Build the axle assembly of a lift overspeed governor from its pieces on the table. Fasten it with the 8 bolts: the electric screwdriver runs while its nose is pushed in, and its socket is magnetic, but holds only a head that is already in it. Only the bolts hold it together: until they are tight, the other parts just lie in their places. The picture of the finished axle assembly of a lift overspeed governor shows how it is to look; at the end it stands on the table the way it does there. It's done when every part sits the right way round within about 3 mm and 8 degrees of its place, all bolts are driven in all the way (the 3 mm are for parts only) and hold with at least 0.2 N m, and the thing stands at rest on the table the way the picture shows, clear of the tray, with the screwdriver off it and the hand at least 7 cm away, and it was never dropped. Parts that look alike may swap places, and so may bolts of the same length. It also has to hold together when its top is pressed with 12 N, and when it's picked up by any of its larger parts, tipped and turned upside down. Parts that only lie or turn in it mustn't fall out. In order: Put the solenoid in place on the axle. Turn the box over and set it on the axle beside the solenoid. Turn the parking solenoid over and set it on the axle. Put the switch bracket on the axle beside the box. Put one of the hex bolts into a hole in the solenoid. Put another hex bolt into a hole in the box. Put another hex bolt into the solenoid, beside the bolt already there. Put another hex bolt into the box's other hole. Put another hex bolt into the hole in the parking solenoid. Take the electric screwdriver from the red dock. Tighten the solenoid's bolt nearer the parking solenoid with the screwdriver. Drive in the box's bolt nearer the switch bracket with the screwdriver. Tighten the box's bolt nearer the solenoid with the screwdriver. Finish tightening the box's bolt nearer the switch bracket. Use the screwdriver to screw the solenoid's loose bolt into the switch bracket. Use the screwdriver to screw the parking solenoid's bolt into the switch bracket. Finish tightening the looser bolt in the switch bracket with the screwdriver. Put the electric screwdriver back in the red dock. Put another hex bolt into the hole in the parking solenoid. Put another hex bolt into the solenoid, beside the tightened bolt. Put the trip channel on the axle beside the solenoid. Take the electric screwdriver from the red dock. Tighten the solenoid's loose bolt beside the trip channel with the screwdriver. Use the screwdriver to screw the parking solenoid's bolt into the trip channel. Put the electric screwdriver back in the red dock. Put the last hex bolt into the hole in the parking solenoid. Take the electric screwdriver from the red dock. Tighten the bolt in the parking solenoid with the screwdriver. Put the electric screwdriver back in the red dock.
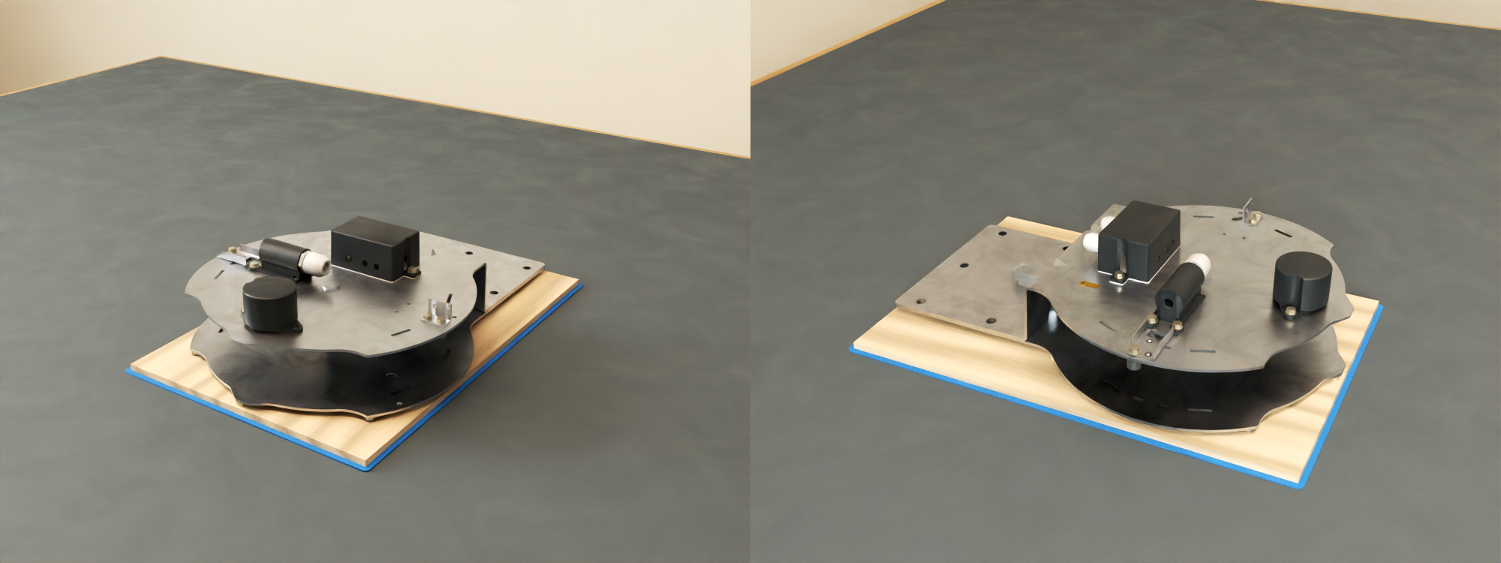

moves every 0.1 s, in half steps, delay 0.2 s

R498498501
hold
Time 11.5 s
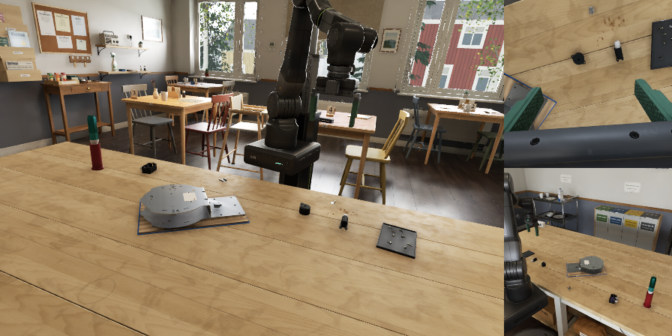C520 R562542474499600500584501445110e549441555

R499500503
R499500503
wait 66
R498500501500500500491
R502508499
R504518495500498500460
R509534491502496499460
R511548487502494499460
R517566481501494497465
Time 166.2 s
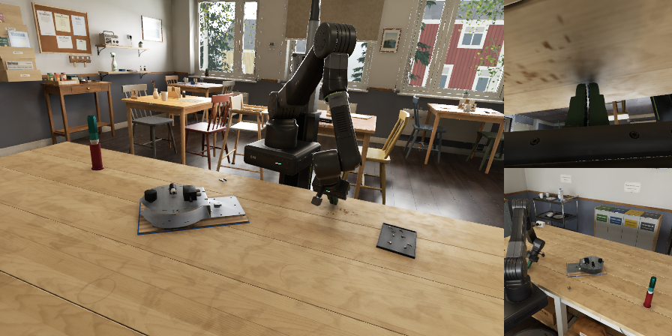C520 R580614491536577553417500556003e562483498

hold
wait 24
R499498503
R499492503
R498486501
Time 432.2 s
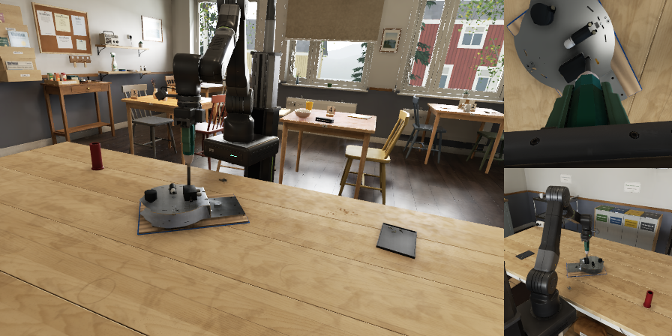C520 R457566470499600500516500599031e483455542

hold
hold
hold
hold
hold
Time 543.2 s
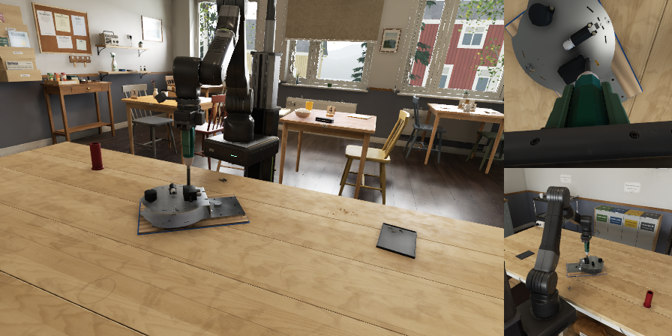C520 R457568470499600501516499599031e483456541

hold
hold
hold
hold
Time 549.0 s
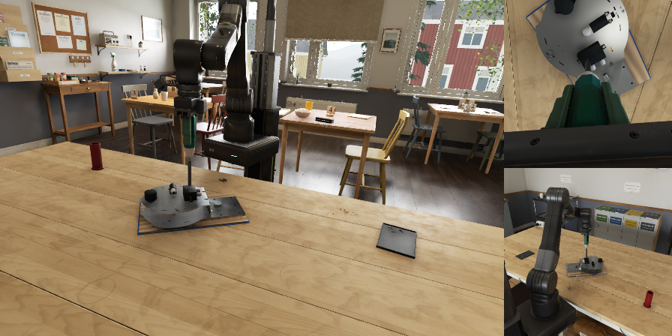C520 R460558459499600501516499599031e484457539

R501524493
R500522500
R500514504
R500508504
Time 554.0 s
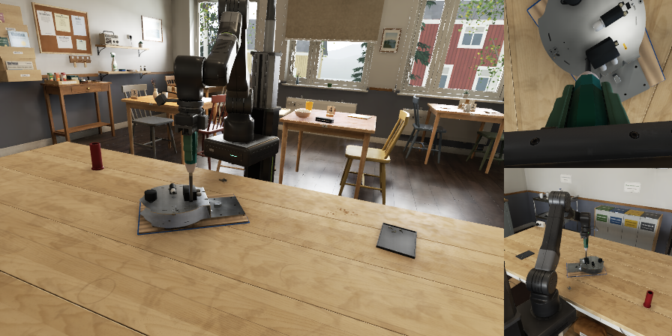C520 R461568455499600501516499599031e484463532

hold
R499506503
hold
hold
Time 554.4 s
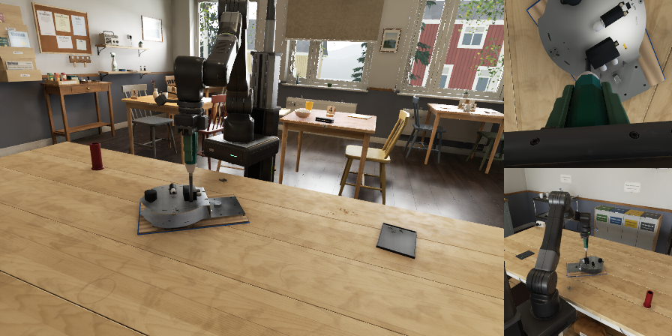C520 R461568455499600501516499599031e484463532

hold
hold
R499506503
hold
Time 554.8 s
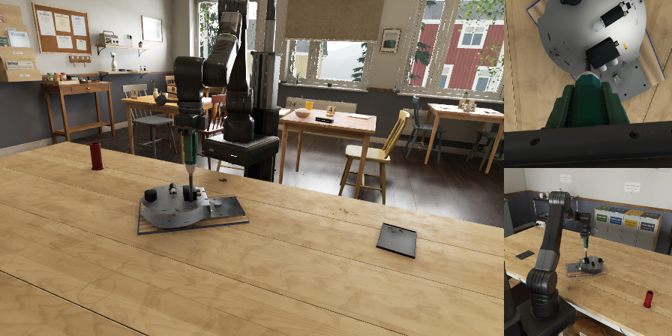C520 R461568455499600501516499599031e484463532

hold
hold
hold
hold
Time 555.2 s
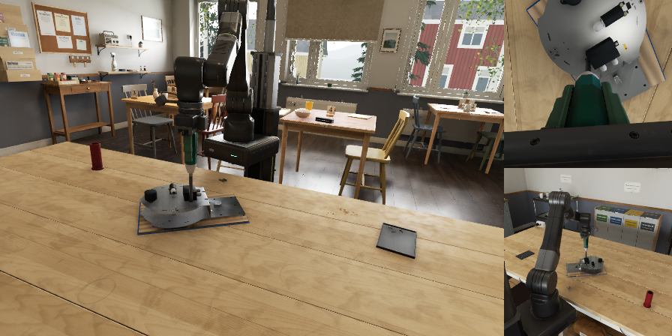C520 R461568455499600501516499599031e484464532

R501506502
hold
hold
hold
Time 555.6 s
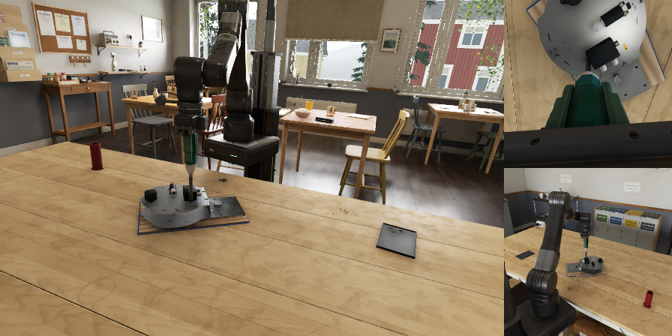C520 R461568455499600501516499599031e484464531

R499506503
hold
hold
hold
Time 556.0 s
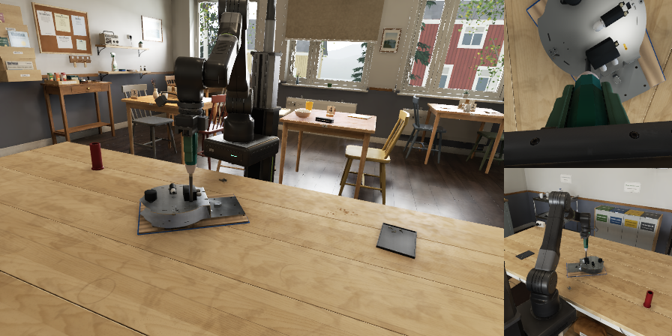C520 R461569455499600501516499599031e484464531

hold
hold
hold
hold
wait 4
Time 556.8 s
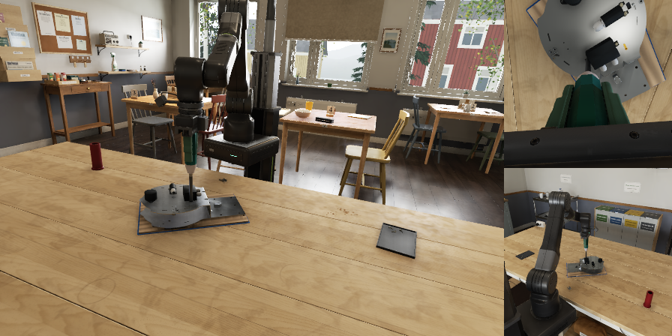C520 R461569455499600501516499599031e484464531

hold
hold
hold
hold
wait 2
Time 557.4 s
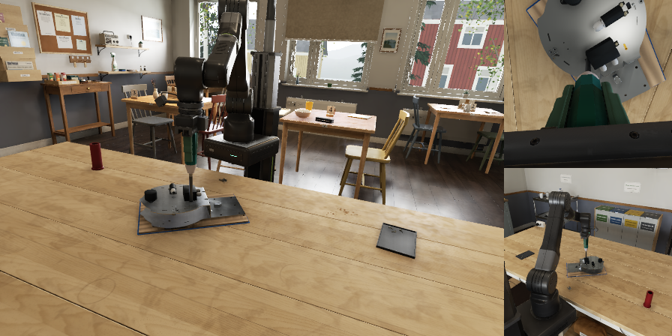C520 R461569455499600501516499599031e484464531

hold
hold
hold
hold
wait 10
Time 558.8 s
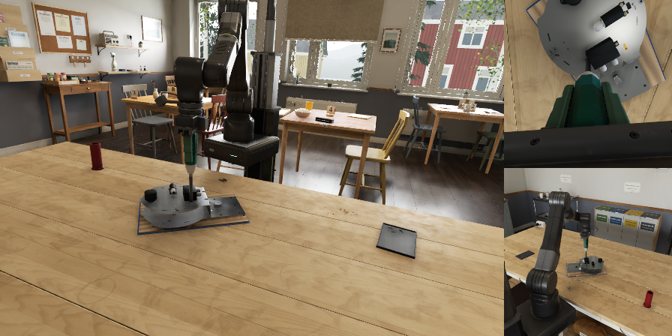C520 R461569455499600501516499599031e484464531

hold
hold
hold
hold
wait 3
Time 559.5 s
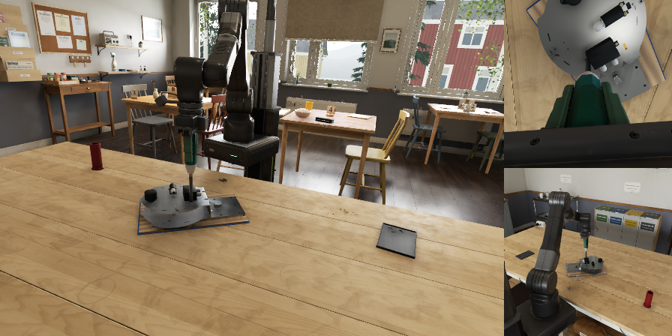C520 R461569455499600501516499599031e484464531

R499502503
R499496503
R501486502
R501478502
R498464505
R492458511
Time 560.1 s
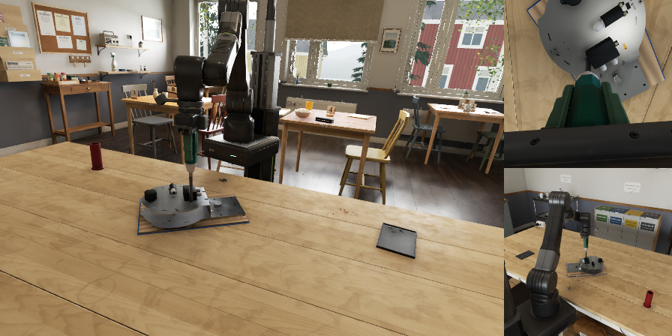C520 R461567454499600501516499599031e484463532

R481466527
R469476547
R459484562
R453490572
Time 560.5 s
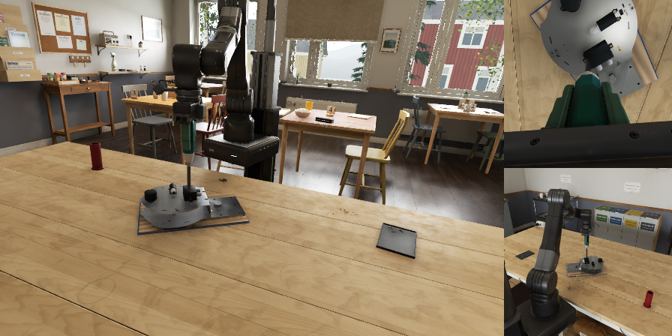C520 R459560458499600500516500599031e484460536

R454494569
R458496560
R469498542
R482500526
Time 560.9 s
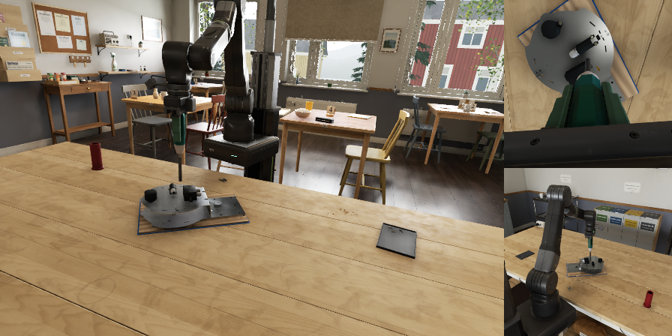C520 R449559472499600500516500599031e480454545

R493498513
hold
hold
hold
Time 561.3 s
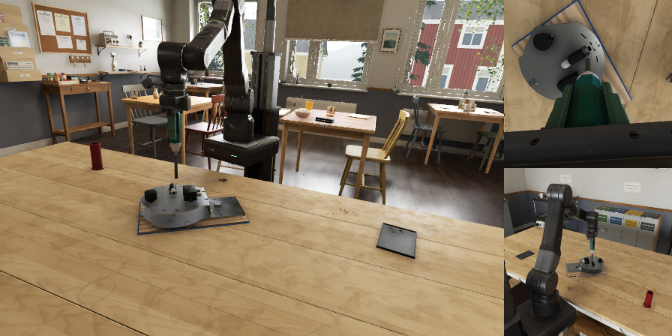C520 R446559477499600501516499599031e478452548

R499498503
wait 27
R499500503
R496504502
R495512503
R495520503
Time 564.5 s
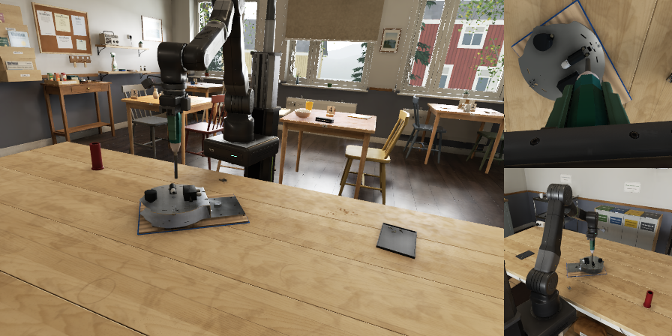C520 R445560477499600501516499599031e478452548

R496522502
R498518501
R498514501
R499508503
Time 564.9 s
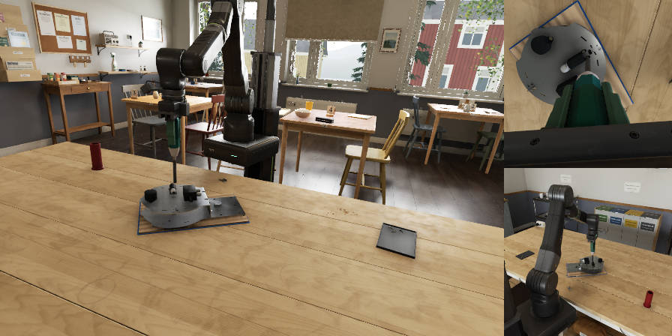C520 R444564476499600501516499599031e477453546

R501504502
R501504502
R501504502
R499502503
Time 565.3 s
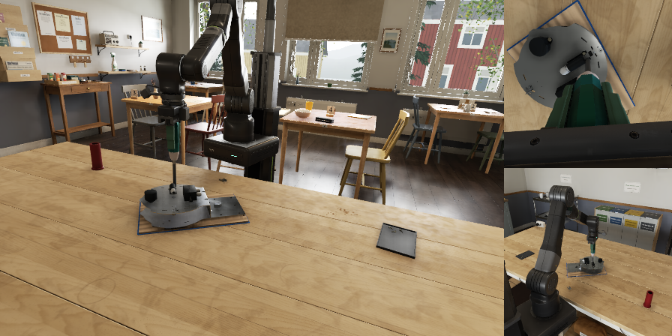C520 R444567476499600501516499599031e477454545

hold
hold
hold
R499500503
R501498502
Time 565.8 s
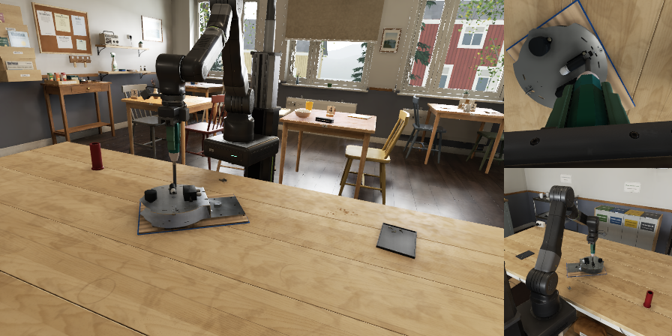C520 R444567476499600501516499599031e477455544

hold
R499498503
R499498503
hold
hold
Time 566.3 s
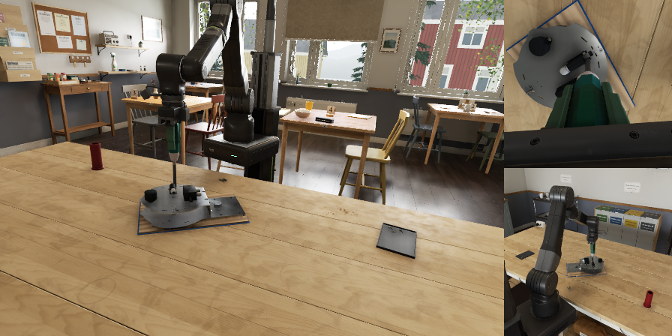C520 R444567476499600501516499599031e477455544

hold
hold
hold
hold
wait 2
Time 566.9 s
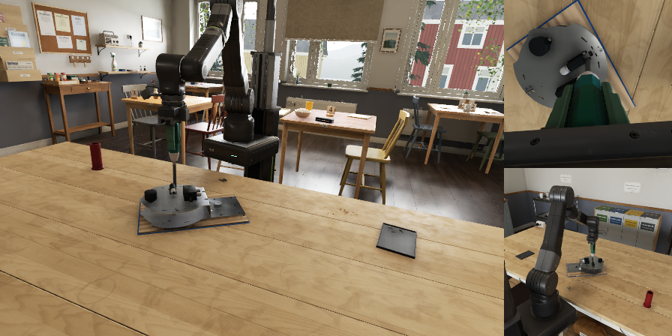C520 R444567476499600501516499599031e477455544

hold
hold
hold
hold
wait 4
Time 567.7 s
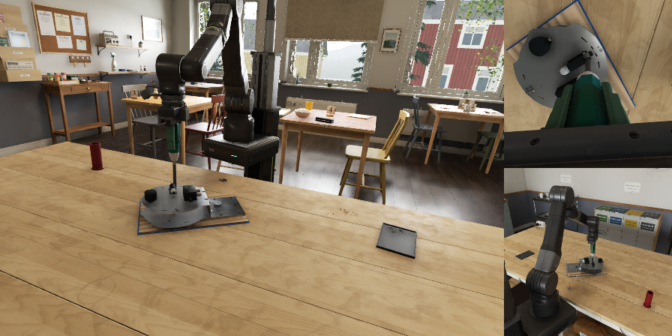C520 R444567476499600501516499599031e477455544

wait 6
R501496502
R499492503
R499488503
R499484503
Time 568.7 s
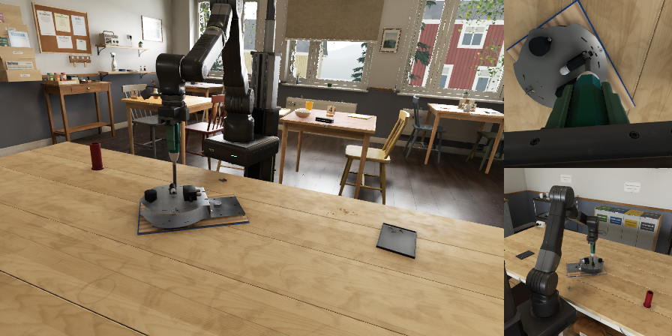C520 R444567476499600501516499599031e477455545

R502480504
R502474504
R502470504
R504474503
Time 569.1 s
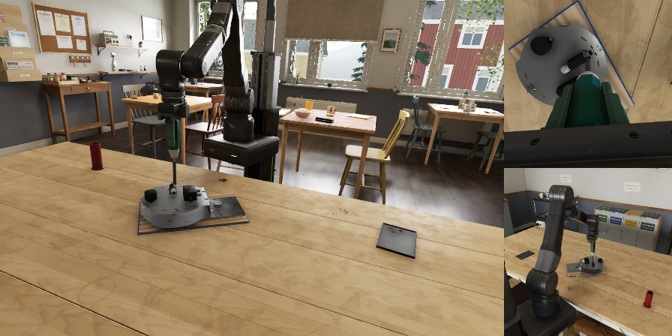C520 R444564476499600501516499599031e477454546

R505480502
hold
R501494502
hold
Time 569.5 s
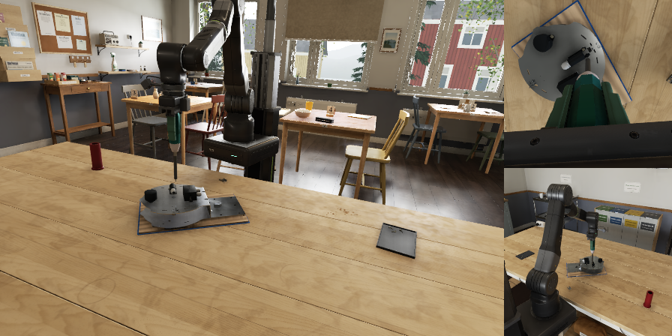C520 R445560476499600501516499599031e478452548

hold
hold
hold
hold
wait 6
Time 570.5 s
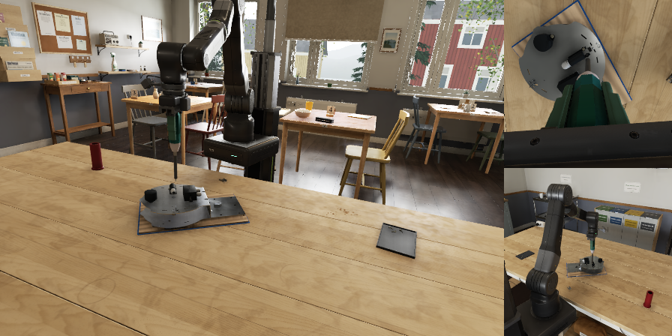C520 R445560476499600501516499599031e478452548

hold
hold
hold
hold
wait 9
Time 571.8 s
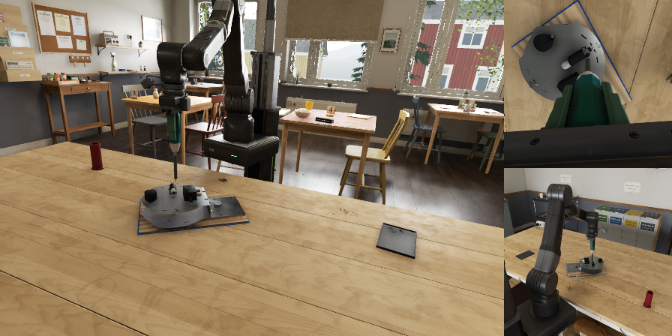C520 R445560476499600501516499599031e478452548

hold
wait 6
R501494497
R502490487
R507488471
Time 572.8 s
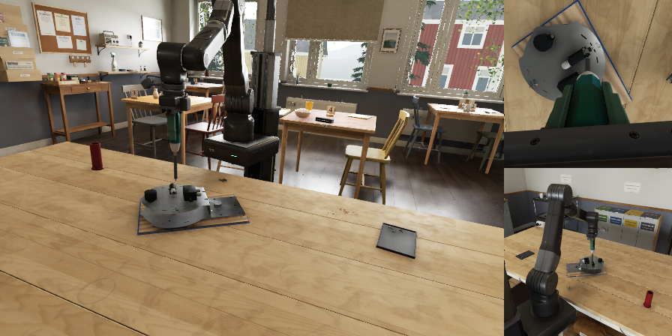C520 R445560476499600501516499599031e478452548

R511486453
R513486433
R516486421
R517492415
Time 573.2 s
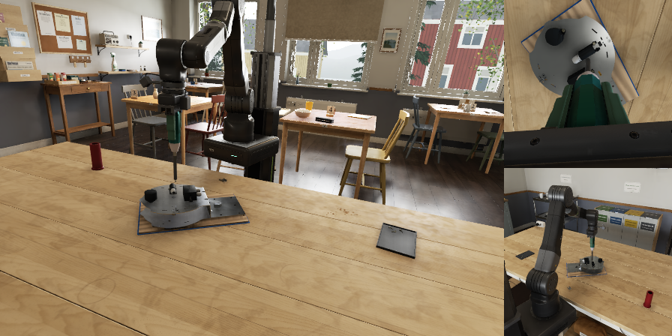C520 R447557468499600501516499599031e479454545

R517498415
R517504422
R514510435
R509510454
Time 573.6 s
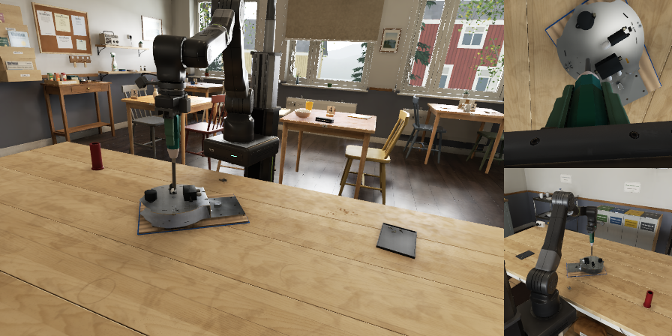C520 R450557449499600501516499599031e479463532

R503508473
R502502487
hold
hold
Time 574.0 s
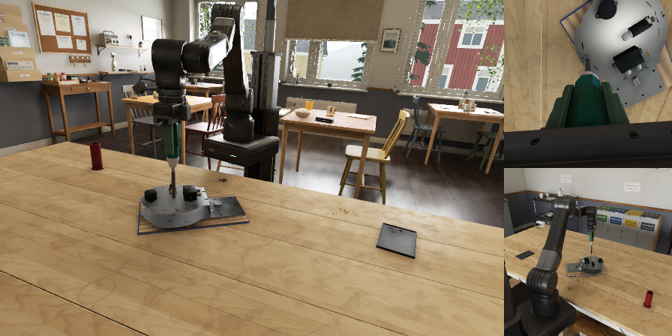C520 R452560440499600501516499599031e480471524

R499496503
hold
hold
hold
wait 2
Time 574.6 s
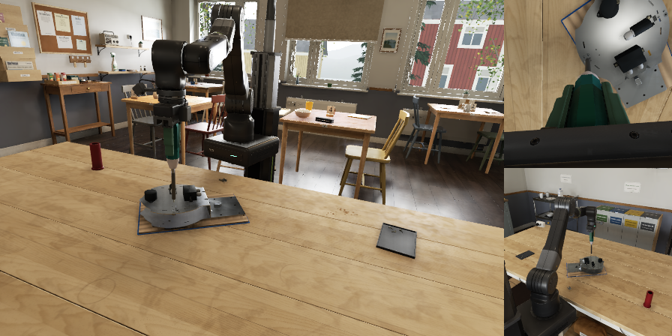C520 R452560440499600501516499599031e480472523

hold
hold
hold
hold
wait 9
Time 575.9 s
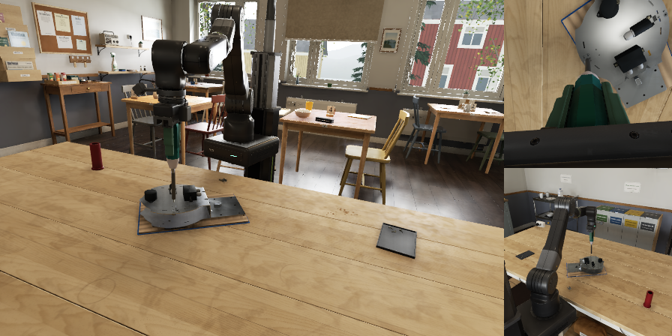C520 R452560440499600501516499599031e480472523

hold
hold
hold
hold
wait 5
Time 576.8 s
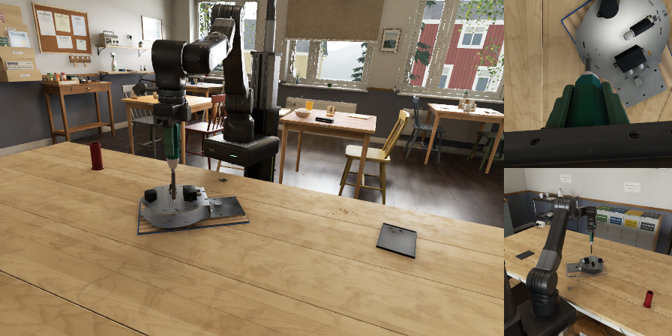C520 R452560440499600501516499599031e480472523

hold
hold
hold
hold
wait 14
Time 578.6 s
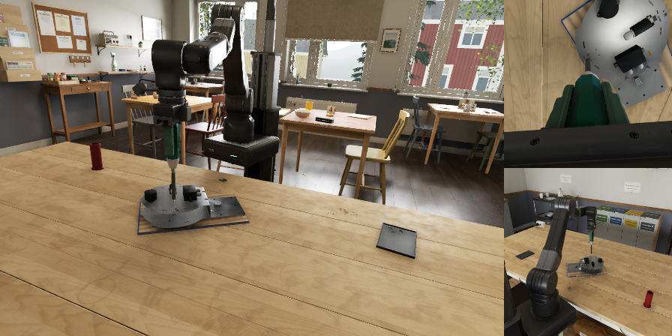C520 R452560440499600501516499599031e480472523

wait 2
R499498503
R497502504
R498510505
R498514505
R498516505
R497514504
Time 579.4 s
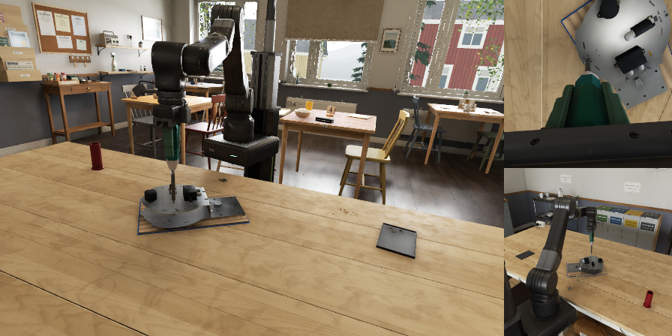C520 R452561440499600501516500599031e480472523

R499508503
R499504503
hold
R499498503
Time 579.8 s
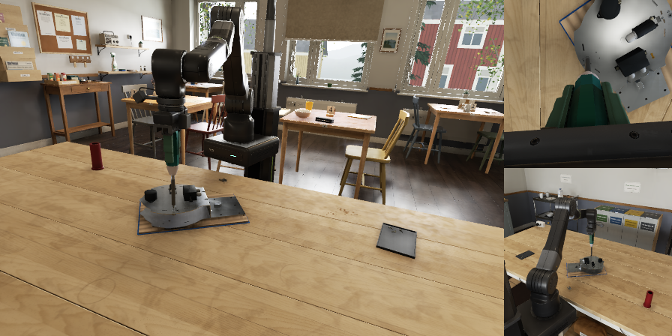C520 R452565440499600501516499599031e480473522

hold
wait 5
R499500503
R499504503
hold
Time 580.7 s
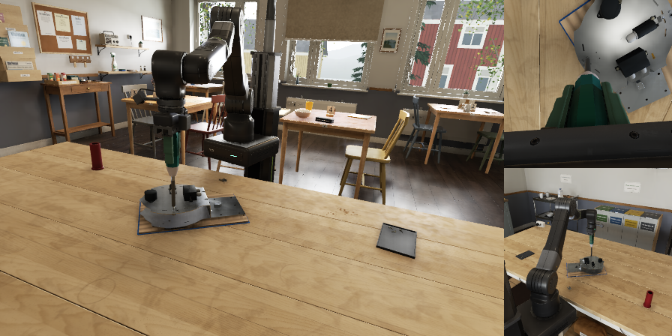C520 R452565440499600501516499599031e480473522

hold
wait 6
R499498503
hold
hold
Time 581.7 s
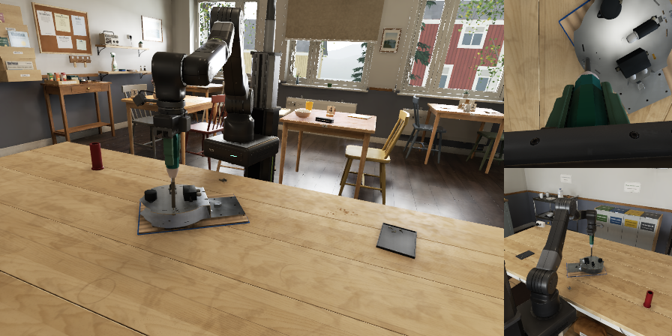C520 R452566440499600501516499599031e480474522

hold
R498496501
hold
R499498503
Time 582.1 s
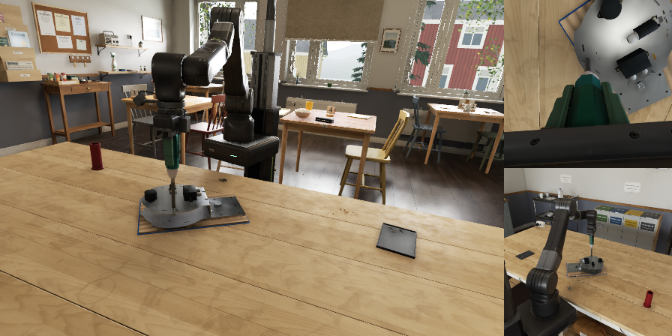C520 R452567440499600501516499599031e480474522

R501498502
R501500502
R499500503
R499500503
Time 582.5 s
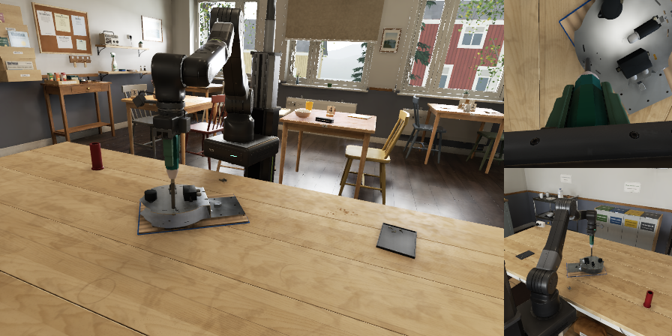C520 R452567440499600501516499599031e480474522

hold
hold
hold
hold
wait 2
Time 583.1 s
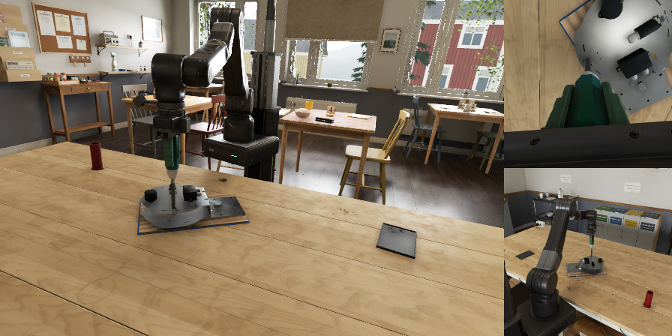C520 R452567440499600501516499599031e480474521

hold
hold
hold
hold
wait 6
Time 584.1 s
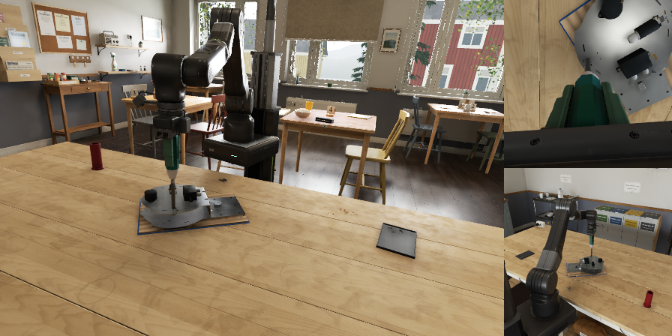C520 R452567440499600501516499599031e480474521

hold
hold
hold
hold
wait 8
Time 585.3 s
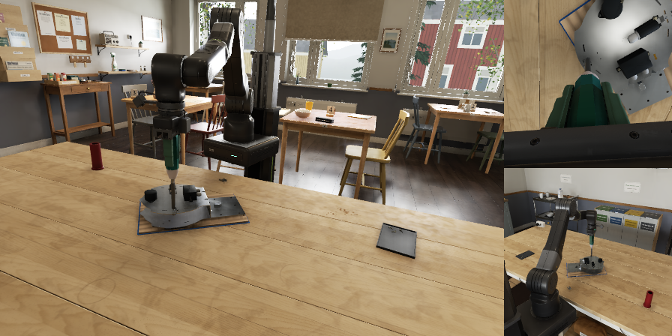C520 R452567440499600501516499599031e480474521

hold
hold
hold
hold
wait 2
